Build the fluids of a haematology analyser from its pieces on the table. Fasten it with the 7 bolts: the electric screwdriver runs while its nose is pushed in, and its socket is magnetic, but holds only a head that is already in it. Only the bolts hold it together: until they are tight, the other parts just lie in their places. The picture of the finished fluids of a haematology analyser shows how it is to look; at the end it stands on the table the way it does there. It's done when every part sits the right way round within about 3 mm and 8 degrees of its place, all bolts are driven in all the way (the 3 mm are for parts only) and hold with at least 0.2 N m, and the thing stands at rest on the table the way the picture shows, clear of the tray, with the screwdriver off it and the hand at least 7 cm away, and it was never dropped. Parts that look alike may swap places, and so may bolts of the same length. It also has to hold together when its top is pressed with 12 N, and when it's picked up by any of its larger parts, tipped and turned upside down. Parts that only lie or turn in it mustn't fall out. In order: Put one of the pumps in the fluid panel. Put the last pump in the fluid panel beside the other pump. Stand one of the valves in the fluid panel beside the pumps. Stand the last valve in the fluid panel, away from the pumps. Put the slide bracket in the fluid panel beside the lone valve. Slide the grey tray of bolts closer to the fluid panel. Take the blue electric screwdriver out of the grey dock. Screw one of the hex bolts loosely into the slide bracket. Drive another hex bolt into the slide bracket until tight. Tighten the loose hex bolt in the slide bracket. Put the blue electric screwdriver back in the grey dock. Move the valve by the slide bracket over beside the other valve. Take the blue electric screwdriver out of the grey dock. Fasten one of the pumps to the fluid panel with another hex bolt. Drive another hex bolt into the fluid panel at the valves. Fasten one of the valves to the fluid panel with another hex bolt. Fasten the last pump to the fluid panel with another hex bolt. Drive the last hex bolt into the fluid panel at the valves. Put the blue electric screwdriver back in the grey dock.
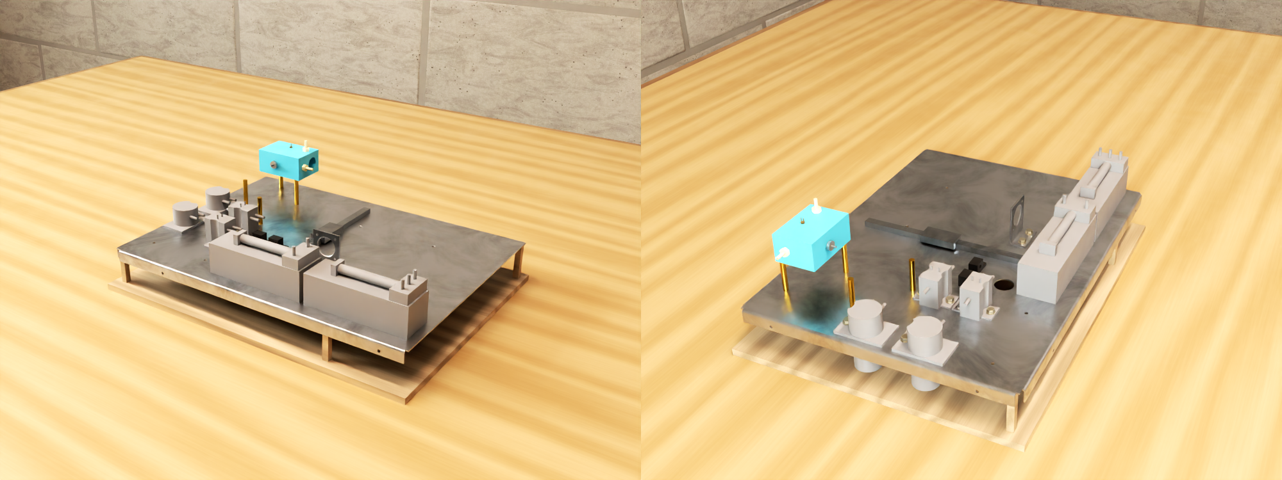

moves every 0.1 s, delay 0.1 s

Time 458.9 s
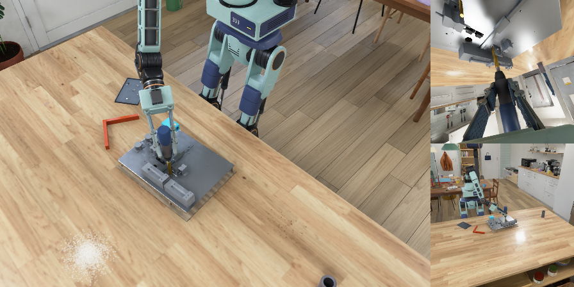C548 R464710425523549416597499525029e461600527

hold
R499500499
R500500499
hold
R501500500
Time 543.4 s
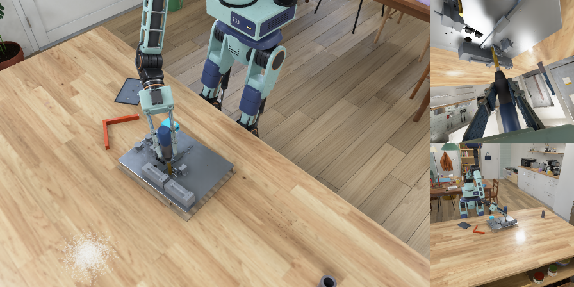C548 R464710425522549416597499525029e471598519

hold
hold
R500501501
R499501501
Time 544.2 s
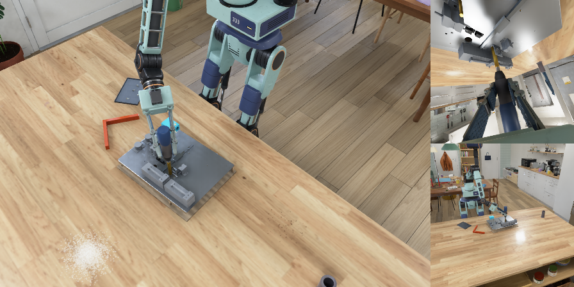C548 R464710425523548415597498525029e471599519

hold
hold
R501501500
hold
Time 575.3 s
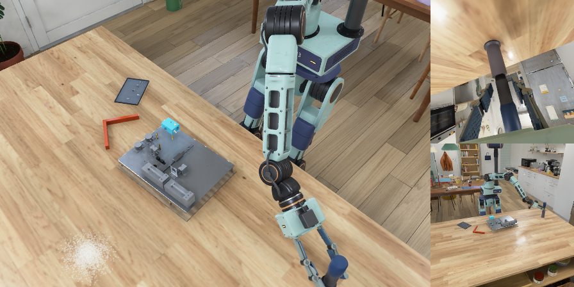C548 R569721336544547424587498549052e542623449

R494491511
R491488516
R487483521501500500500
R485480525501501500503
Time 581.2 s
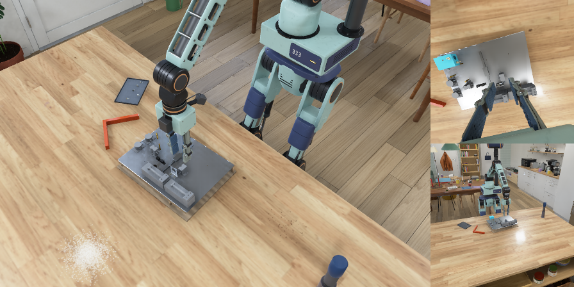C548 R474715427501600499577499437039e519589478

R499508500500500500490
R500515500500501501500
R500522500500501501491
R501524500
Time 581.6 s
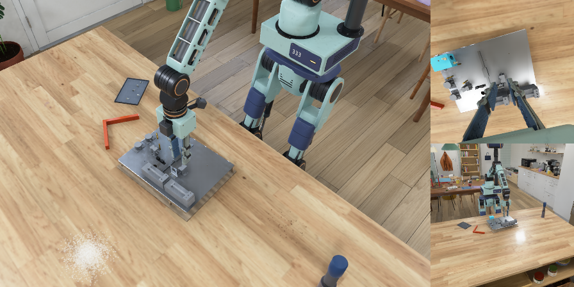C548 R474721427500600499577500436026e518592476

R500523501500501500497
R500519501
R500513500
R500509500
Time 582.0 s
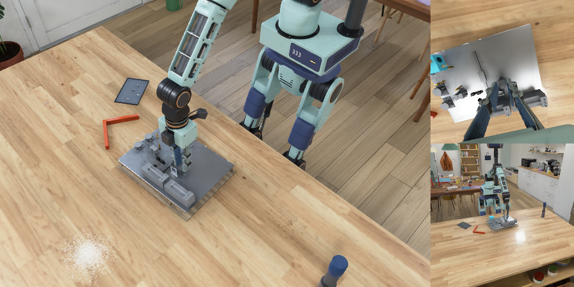C548 R474729427500600499576500435023e516597474

R500507500
R500504500
R500501500500500500503
R500500500500500500477
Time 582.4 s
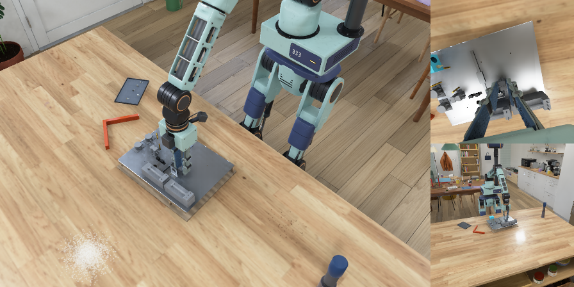C548 R474731427500600499576500435023e515599473

hold
hold
hold
hold
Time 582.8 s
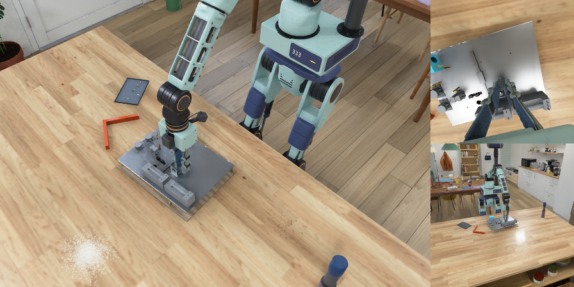C548 R474731427500600499576500435015e515599473

hold
hold
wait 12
R501498502
R502496503
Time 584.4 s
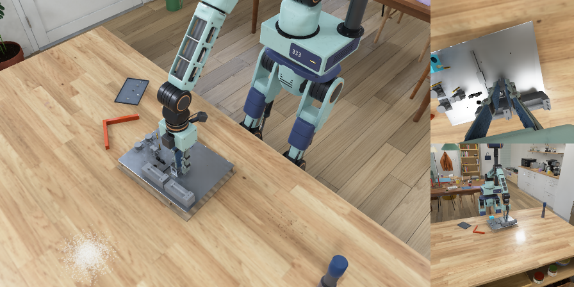C548 R474731427500600499576500435015e515598473

R502491502
R501486501
R501480501
R500476501
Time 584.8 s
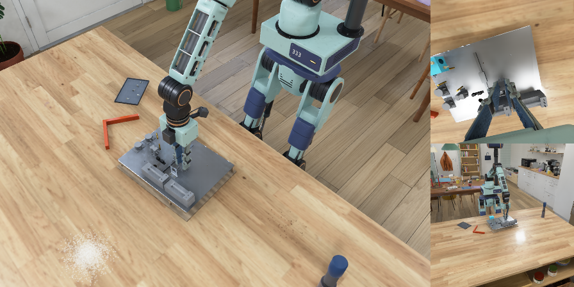C548 R475726428500600499576500435015e516595474

R500480501
R500488500
R500495500
hold
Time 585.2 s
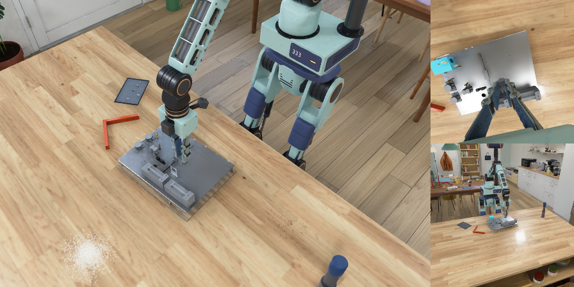C548 R475719428500600499576500435015e519590477

hold
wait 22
R499499500500498500500
R498497501500495500500
R494494502500491500500
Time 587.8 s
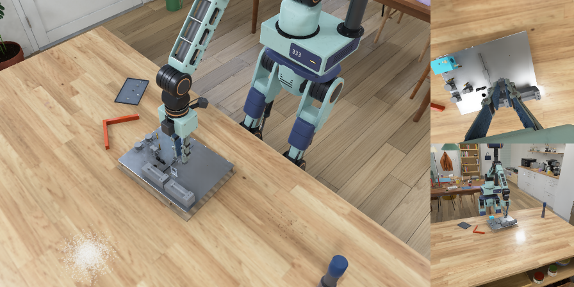C548 R474719428500600499578500437015e518590477

R491492504500486500500
R487491505500480500500
R483491506500476500500
R482492507501474500500
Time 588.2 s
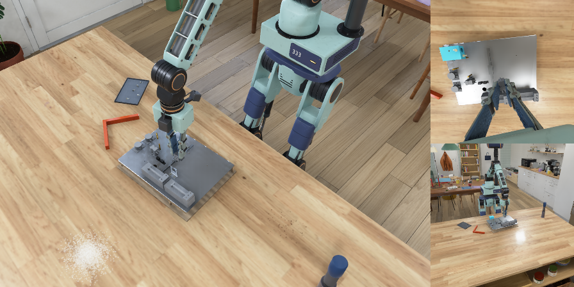C548 R470715430500600499591500458015e514589481

R482494507500472500500
R481496507500472500500
R480498507500472500500
R480500507500472500500
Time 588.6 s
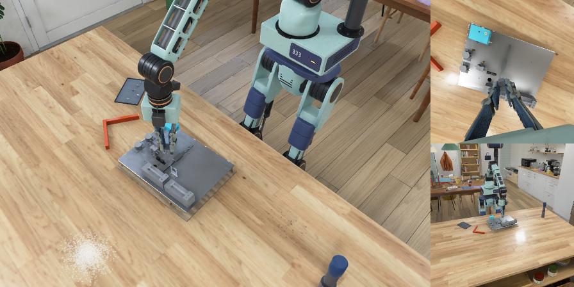C548 R462713433500600499600500499015e508592487

R481501507500472500500
R482503507500473500500
R481505507500472500500
R480507508500472500500
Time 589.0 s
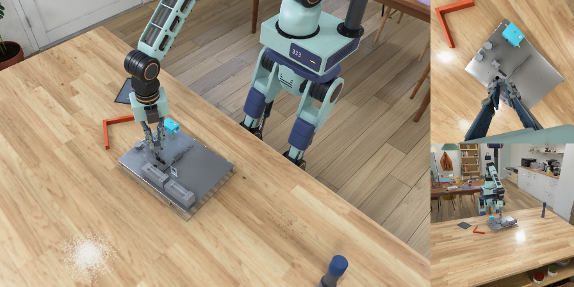C548 R453714436500600500592500540015e502597491

R480509508500472500500
R483513507500476500500
R486518505500480501500
R491521503499488501500
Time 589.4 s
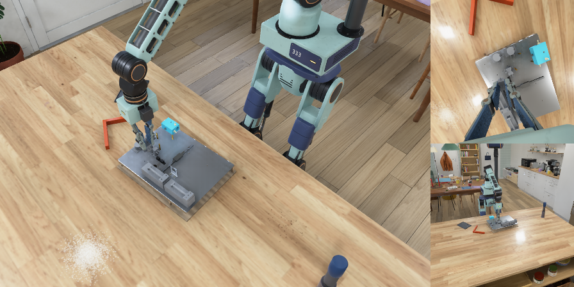C548 R445718439501600500569499572015e496604494

R497521501499495500500
R500517500500499500500
R500512499
R501506500
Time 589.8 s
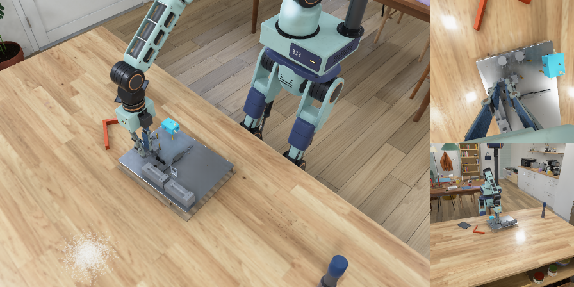C548 R444727440501600499564500577015e494609493

hold
R500500500
hold
hold
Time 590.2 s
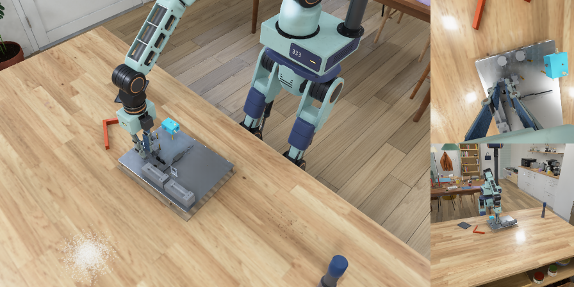C548 R444728440501600499564500577015e494609493

hold
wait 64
R500501501
R501504501
R501506501501500500500
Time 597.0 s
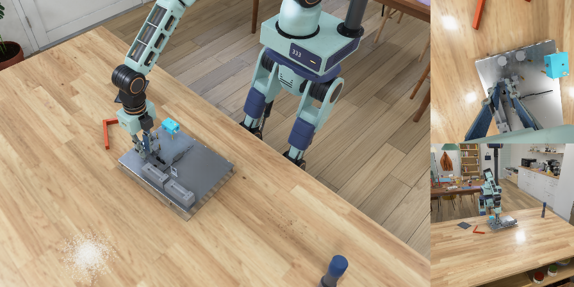C548 R444728440501600499564500577015e494609493

R501506500501501499500
R501505500
R500505501
R500503501
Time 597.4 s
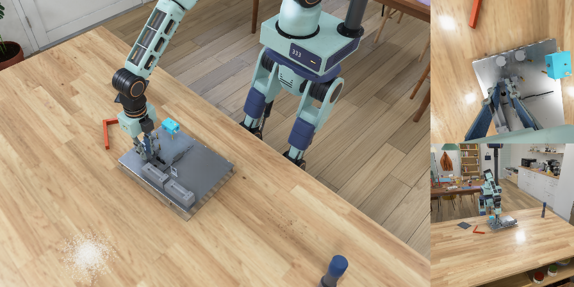C548 R444731440502600500564499577015e494611492

R500503500
R500503500
R501503500
R501503500
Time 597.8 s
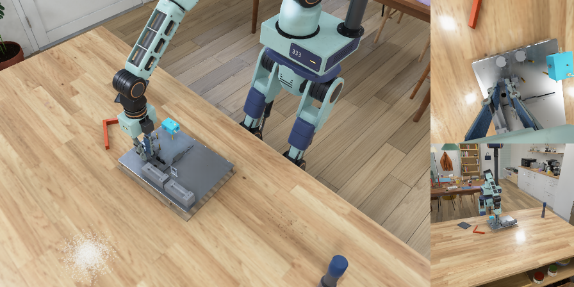C548 R444731440501600500564499577015e493612492

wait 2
R500500500
hold
R500500500500500500500
hold
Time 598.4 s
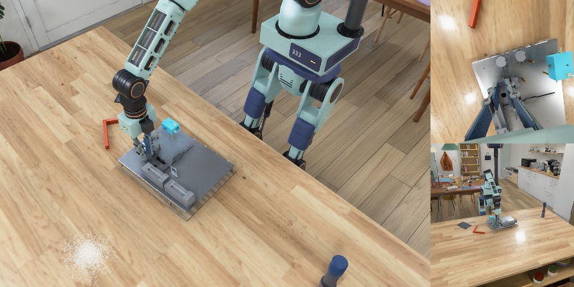C548 R444731440501600500564499577015e493612492

hold
hold
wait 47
R500500500500500500514
R500500500500500500505
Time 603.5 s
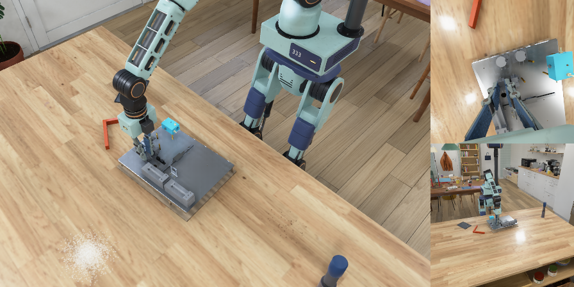C548 R444731440501600500564499577015e493612492

hold
hold
hold
hold
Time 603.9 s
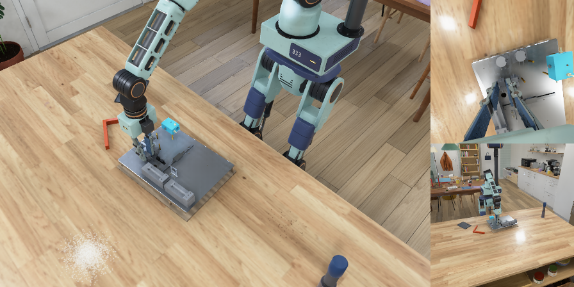C548 R444731440501600500564499577020e493612492

hold
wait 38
R500498500
R500494500
R500486500
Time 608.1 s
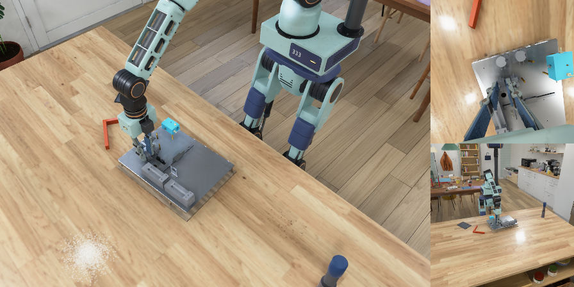C548 R444731440501600500564499577020e494611492

R500479500
R506475495499501500505
R516474487497503500500
R527478479494505500500
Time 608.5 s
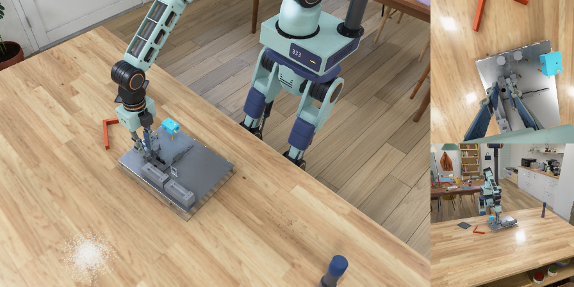C548 R446721439501600499565500576025e497603494

R535486475492507499500
R539492472491508499503
R540494472490508499500
R540493471490508498506
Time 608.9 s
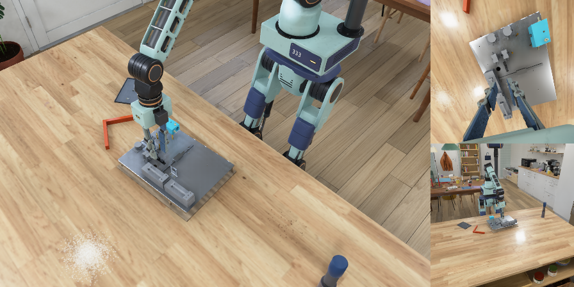C548 R461716427501599487573509568028e503593494

R540492471490508498500
R539493471490508498500
R539494471490507498504
R538495471491507497506
